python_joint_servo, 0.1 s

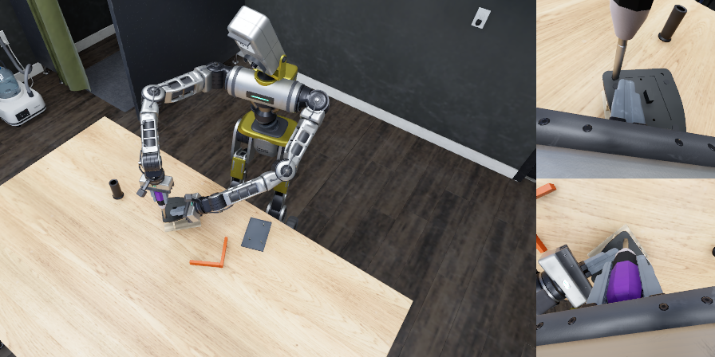R joints 97 30 -107 64 102 -81 22, 567 -220 964, 0 0 -100, 18 -98 0, 32. L joints 52 -6 -64 46 92 -35 123, 543 -192 858, 23 -84 -49, -97 -26 0, 0. Torso joints 434. Base. Camera 1326 433 2222, -62 -19 -76, -35 94 5
right.servo_j([1.696, 0.527, -1.873, 1.121, 1.772, -1.406, 0.384])
right.gripper.move(0.032)
left.servo_j([0.913, -0.098, -1.117, 0.797, 1.597, -0.613, 2.138])
left.gripper.move(0.000)
torso.move(0.434)
base.move(0.000, 0.000, 0.000)

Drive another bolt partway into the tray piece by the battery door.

right.servo_j([1.695, 0.528, -1.871, 1.122, 1.772, -1.405, 0.383])
right.gripper.move(0.000)
left.servo_j([0.914, -0.099, -1.116, 0.795, 1.599, -0.614, 2.136])
left.gripper.move(0.001)
